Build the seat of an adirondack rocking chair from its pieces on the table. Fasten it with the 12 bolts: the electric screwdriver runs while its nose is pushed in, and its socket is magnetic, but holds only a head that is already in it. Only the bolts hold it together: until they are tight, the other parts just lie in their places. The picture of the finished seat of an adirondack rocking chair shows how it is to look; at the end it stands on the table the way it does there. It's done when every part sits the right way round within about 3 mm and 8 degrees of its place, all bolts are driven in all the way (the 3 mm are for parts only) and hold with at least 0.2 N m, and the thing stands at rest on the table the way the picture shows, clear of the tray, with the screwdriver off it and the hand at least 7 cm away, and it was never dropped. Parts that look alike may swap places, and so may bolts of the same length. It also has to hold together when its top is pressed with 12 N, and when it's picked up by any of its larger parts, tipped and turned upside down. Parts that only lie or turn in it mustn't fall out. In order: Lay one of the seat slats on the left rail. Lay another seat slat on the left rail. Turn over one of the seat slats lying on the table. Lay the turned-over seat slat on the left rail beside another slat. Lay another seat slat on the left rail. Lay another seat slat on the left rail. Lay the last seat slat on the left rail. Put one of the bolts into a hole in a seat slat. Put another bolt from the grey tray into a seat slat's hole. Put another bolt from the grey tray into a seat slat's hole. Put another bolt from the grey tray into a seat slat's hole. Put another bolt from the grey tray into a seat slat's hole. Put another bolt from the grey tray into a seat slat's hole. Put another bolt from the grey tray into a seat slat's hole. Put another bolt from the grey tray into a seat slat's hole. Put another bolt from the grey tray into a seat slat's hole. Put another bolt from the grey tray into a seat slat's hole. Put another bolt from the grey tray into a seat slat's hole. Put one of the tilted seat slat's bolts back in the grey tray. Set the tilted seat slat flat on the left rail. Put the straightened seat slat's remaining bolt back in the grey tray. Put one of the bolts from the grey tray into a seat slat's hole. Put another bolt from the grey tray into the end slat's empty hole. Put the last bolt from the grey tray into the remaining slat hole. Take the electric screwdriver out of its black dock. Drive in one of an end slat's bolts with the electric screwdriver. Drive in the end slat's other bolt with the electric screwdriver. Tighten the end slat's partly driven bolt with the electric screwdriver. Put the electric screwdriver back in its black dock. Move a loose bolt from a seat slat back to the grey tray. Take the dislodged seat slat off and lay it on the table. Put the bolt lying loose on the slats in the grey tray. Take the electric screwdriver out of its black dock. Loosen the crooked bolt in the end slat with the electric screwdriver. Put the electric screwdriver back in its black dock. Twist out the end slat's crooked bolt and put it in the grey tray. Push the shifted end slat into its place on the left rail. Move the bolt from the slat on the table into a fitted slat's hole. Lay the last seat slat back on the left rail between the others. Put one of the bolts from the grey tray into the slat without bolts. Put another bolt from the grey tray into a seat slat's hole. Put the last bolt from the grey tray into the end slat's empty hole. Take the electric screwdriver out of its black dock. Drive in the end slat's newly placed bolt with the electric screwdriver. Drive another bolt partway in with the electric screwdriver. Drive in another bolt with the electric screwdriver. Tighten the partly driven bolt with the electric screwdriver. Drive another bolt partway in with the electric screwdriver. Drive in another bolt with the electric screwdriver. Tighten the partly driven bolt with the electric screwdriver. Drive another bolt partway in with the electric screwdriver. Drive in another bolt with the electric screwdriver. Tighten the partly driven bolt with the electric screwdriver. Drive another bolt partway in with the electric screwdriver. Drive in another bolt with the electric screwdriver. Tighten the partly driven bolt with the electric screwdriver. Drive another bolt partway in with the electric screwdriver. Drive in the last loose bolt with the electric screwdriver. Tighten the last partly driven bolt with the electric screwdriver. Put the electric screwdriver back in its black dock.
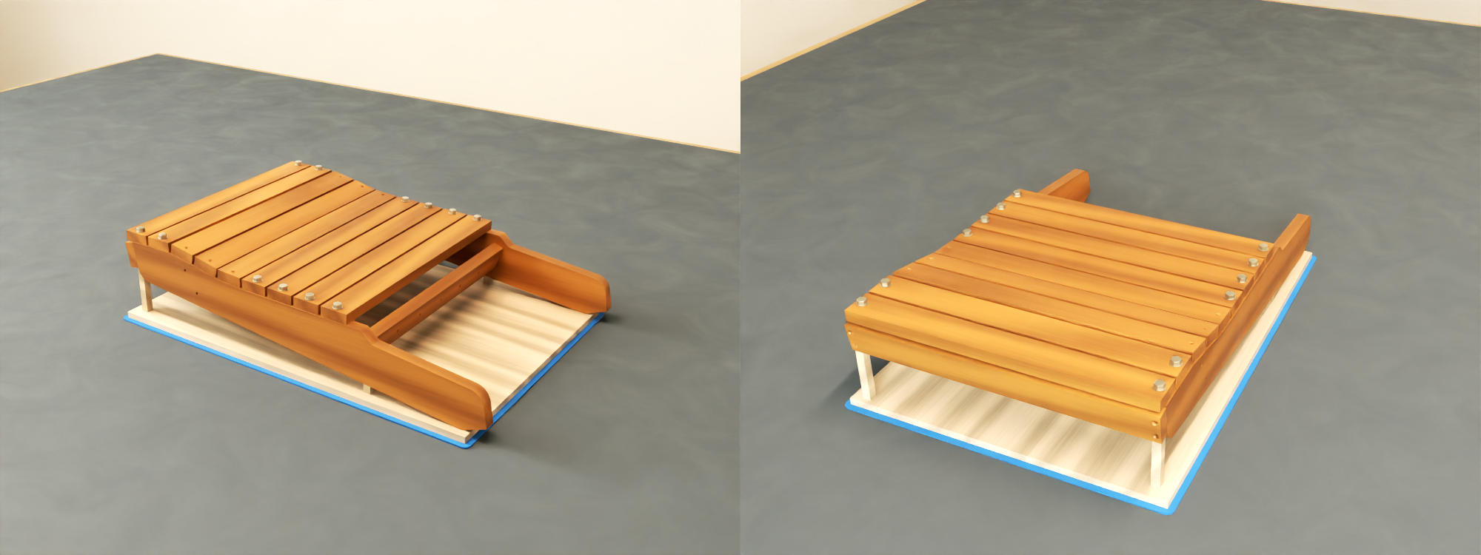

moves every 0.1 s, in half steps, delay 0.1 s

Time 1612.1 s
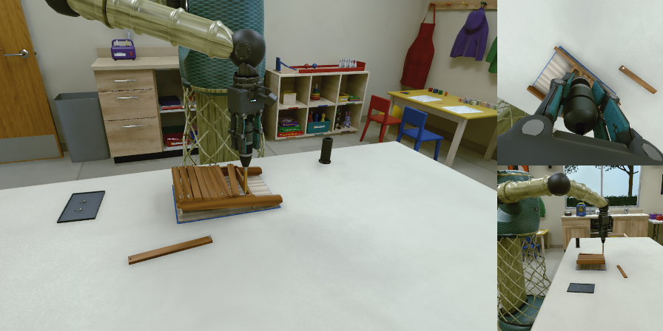C526 R499574441500600500427501432035e386487473

hold
hold
hold
hold
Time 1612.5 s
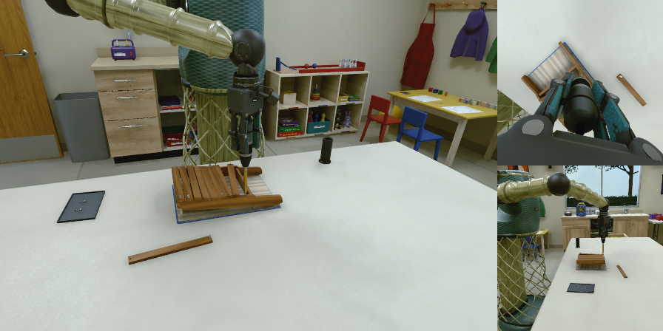C526 R499574441501600500438501422035e386487473

hold
hold
hold
hold
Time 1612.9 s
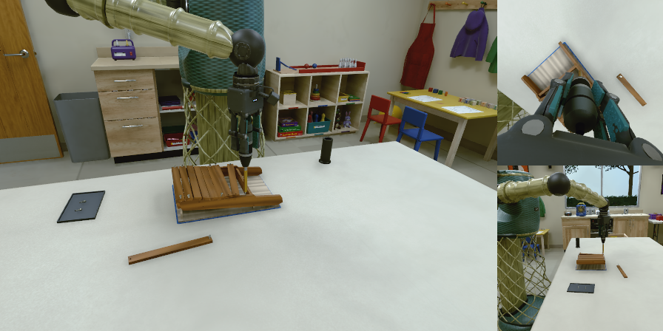C526 R499574441501600500438501422035e386487473

hold
hold
hold
hold
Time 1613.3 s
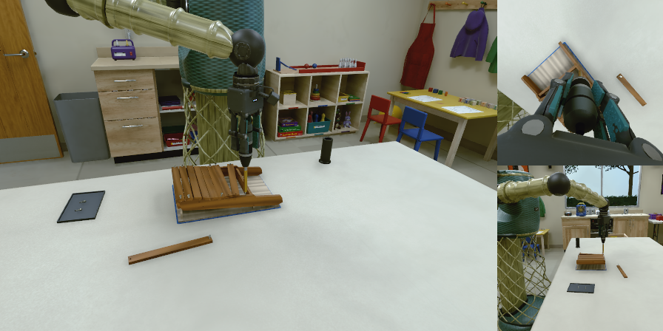C526 R499574441501600500438501422035e386487473

hold
R500500502500504502500
R502496502500506502500
R502494500e500504500
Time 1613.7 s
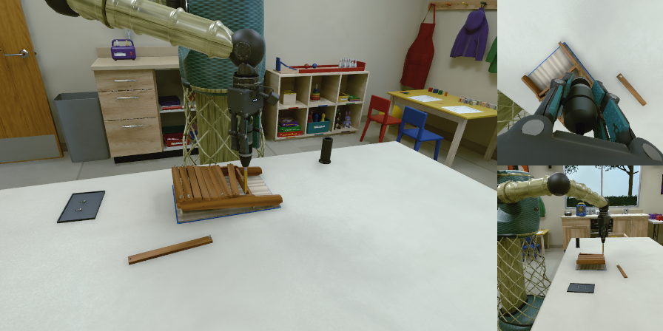C526 R499574441501600500437501422035e386487473

R500488500500502500500
R500486500
hold
hold
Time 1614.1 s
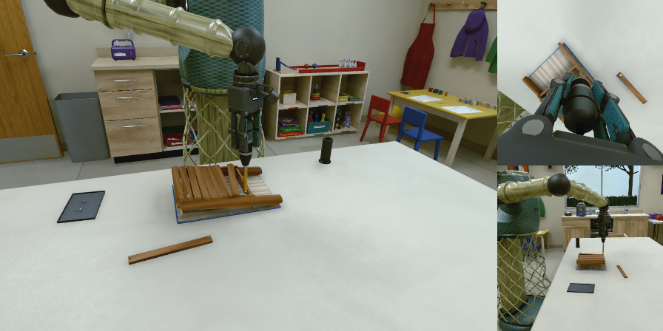C526 R499572440500600500436500424035e386487473

hold
hold
R500498502500502500500
R500498502500516500500
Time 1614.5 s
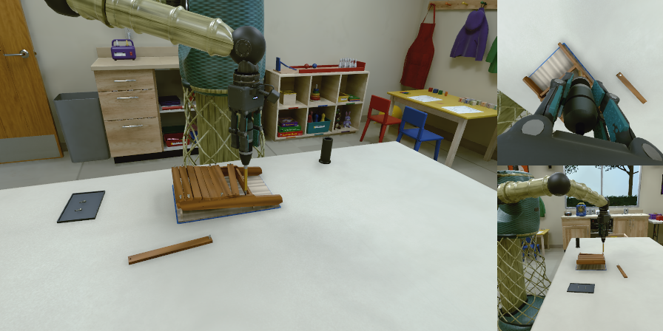C526 R499572441500600500436500424035e386487473

R502498502500538500500
R502496502500564500500
R500496502500588500500
R500496502500598500500e502498500
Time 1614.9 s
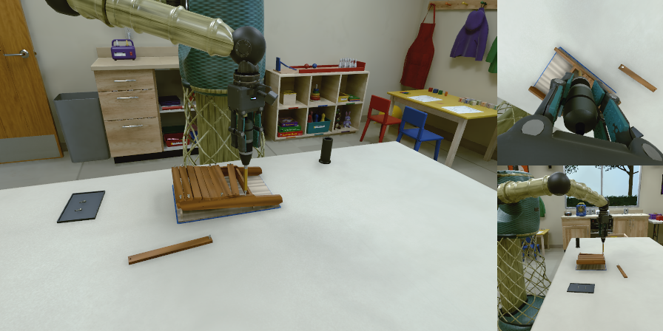C526 R499572441500600500417500444035e386486473

R502498502500600502500
R502498500500602502500
R504496500498602500500
R502498500498602500500e500498500
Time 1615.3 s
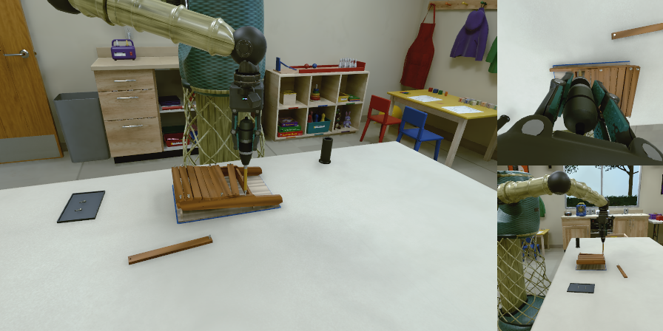C526 R499572441500600500401500515035e387485472

R500498500500602500500
R500498500500602500500
R500496500500600500500
R502496500500602500500e502496500
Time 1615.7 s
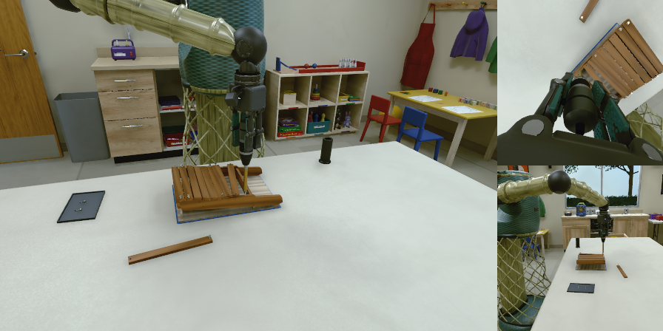C526 R499573441500600500439500579035e388484472

R502496500500602500500
R500498500500602500500
R500496498498600500500
R500498500498602500500e502494500
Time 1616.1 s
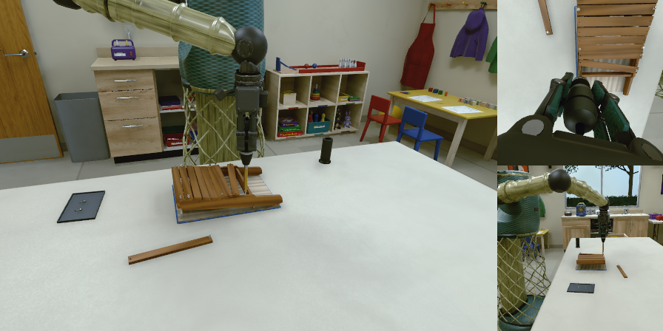C526 R499572441500600500511500599035e388482472

R500498500500602500500
R498498500500602500500
R498496500500600500500
R500496500500600500500e502494500
